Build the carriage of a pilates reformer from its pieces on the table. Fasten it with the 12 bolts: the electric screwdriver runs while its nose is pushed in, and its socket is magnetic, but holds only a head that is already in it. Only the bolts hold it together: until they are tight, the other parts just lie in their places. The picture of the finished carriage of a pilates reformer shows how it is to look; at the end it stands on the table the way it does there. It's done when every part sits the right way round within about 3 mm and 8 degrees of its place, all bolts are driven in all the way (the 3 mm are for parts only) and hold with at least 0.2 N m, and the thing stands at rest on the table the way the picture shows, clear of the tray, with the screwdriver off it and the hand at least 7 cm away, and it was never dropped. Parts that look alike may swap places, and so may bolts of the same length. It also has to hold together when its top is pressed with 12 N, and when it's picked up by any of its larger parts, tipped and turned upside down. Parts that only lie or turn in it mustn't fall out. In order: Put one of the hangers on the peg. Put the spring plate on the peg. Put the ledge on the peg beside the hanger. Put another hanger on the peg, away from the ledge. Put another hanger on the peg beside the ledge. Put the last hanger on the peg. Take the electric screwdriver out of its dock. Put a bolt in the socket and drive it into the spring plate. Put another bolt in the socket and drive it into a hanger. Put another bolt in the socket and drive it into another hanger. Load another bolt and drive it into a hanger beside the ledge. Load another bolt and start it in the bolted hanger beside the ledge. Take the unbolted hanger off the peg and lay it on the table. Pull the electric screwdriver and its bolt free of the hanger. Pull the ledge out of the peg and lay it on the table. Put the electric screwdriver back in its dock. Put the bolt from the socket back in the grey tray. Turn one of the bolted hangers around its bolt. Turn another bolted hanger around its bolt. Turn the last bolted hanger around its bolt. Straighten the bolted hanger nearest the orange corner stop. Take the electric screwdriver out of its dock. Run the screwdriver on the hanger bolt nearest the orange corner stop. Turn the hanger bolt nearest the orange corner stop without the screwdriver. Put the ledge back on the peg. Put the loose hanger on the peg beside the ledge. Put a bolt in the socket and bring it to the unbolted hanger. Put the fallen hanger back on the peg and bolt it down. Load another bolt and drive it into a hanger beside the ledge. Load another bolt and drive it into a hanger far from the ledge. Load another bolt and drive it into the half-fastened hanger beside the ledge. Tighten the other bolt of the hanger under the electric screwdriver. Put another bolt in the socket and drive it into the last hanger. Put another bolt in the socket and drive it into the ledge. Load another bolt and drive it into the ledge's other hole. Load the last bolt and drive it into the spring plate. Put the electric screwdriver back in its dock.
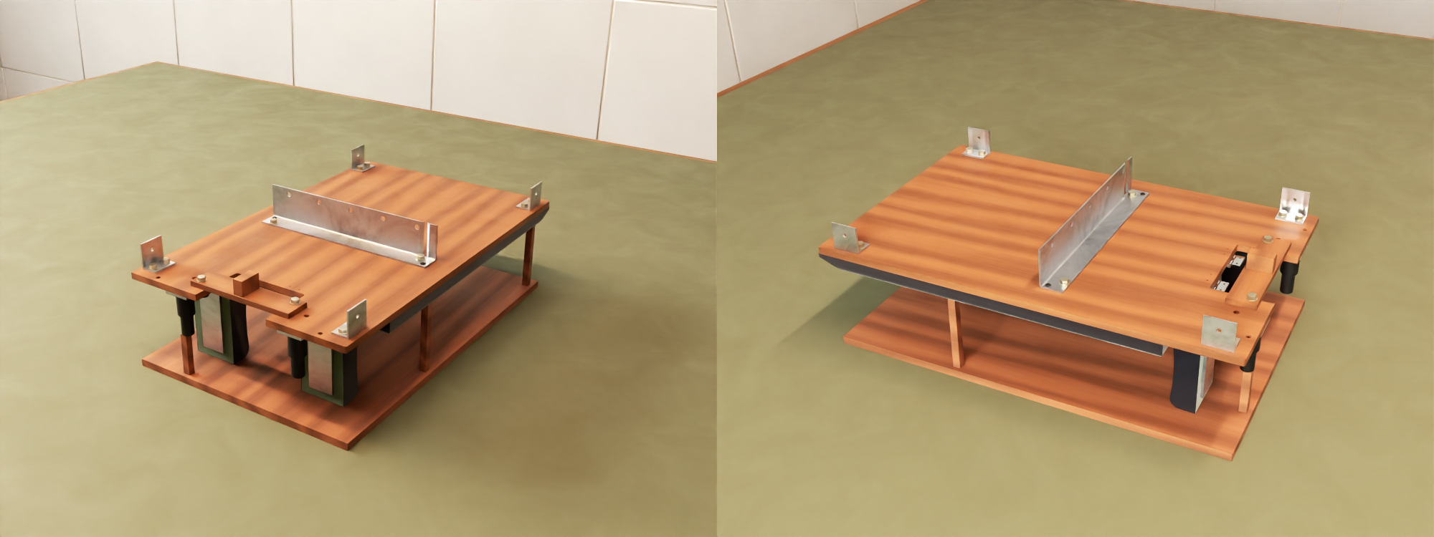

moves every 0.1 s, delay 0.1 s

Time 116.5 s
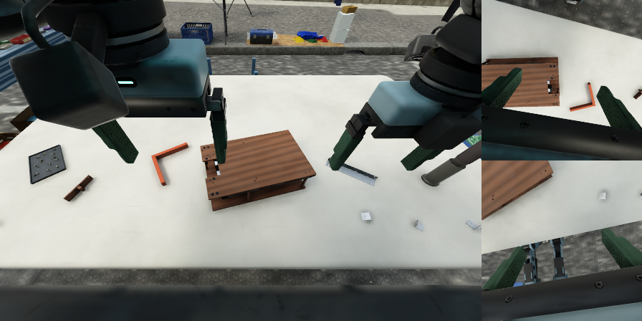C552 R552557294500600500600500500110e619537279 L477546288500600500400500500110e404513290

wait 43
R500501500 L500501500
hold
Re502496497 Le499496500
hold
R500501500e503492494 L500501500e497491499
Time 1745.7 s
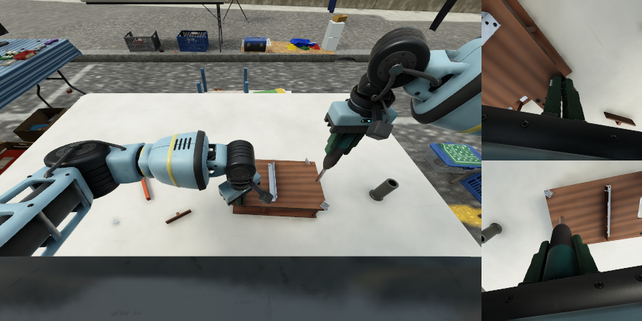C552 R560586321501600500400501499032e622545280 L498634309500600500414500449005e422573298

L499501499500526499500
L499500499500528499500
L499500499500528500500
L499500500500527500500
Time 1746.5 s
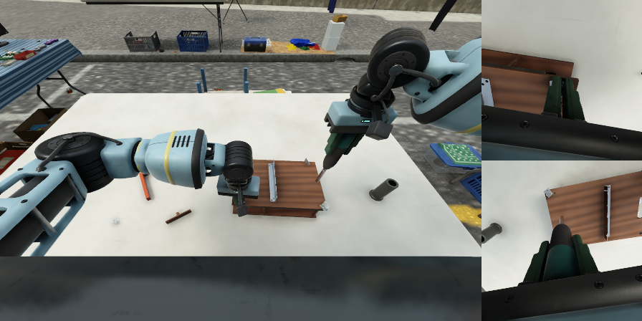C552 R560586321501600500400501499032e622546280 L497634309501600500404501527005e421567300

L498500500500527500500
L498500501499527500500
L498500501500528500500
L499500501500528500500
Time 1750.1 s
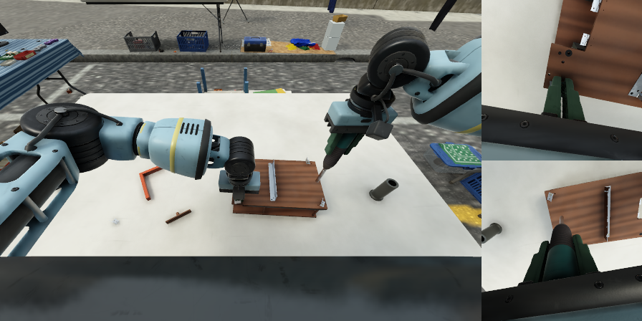C552 R560586321501600500400501499032e622545280 L498634311499600499600501495005e425556303

L500500500500500500514
L500500500500500500508
hold
hold
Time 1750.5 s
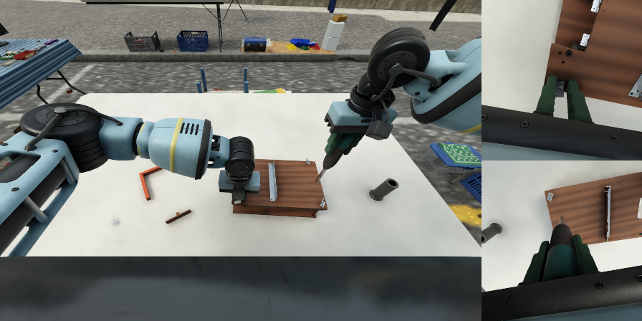C552 R560586321501600500400501499032e622545280 L498634311499600499600501495013e425556303

hold
L500498501
L500497501
L500496501
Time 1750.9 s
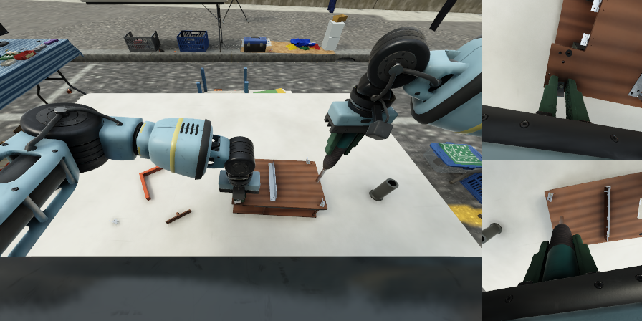C552 R560586321501600500400501499032e622545280 L498633312499600499600501495013e425555303

L500495500
L500490500
L500486499
L499483497
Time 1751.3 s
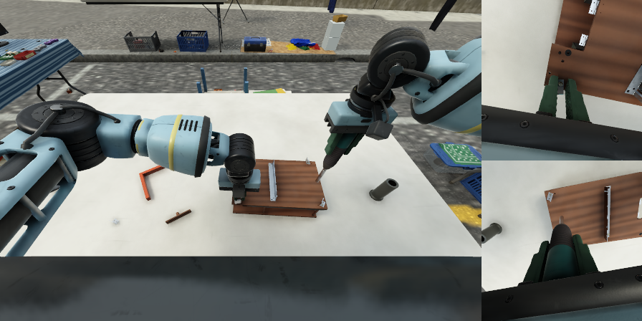C552 R560586321501600500400501499032e622545280 L498630312499600500600501495013e425553303

L499483496
L500485495
L500489495e499491501
L500493496
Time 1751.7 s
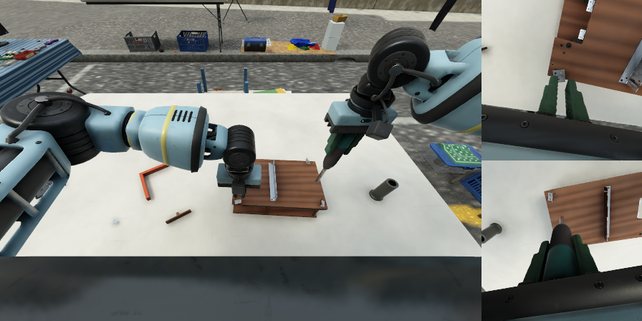C552 R560586321501600500400501499032e622545280 L498624310499600500600501495013e424550303

L500496497
hold
hold
hold
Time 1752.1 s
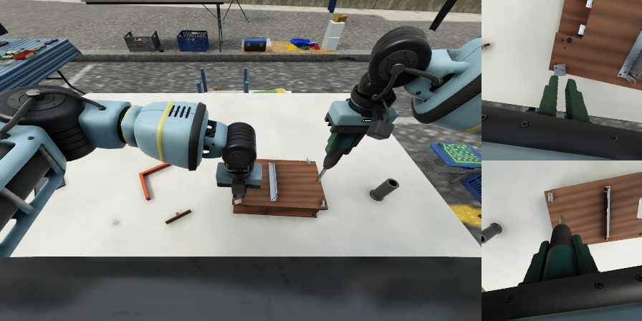C552 R560585321501600500400501499032e622545279 L498622309499600499600501495013e424548303

hold
hold
hold
hold
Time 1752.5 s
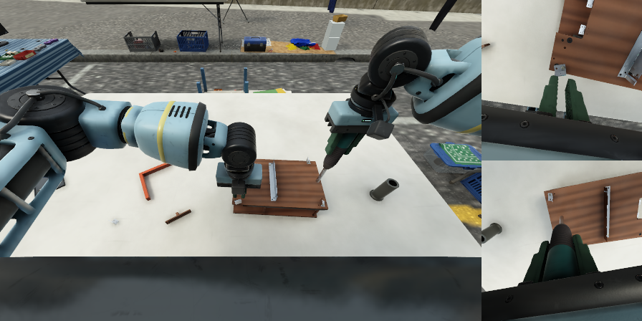C552 R560585321501600500400501499032e622545279 L498622309499600499600501495013e424548303

hold
hold
hold
hold
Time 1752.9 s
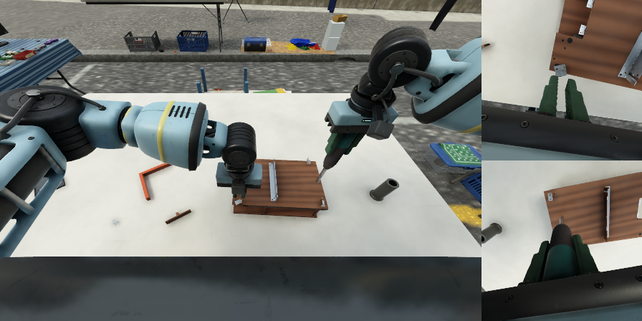C552 R560585321501600500400501499032e622545279 L498622309499600499600501495013e424548303

hold
hold
hold
hold
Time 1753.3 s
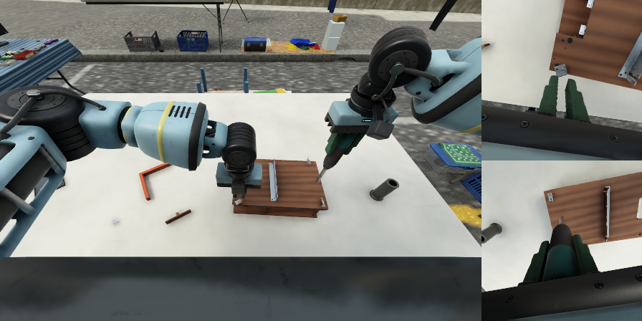C552 R560585321501600500400501499032e622545279 L498622309499600499600501495013e424548303

hold
hold
hold
hold
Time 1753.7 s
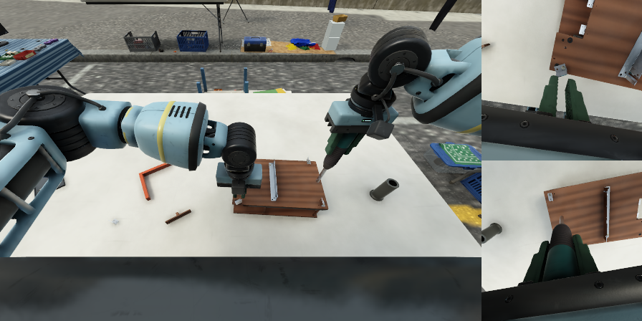C552 R560585321501600500400501499032e622545279 L498622309499600499600501495013e424548303

hold
hold
hold
hold
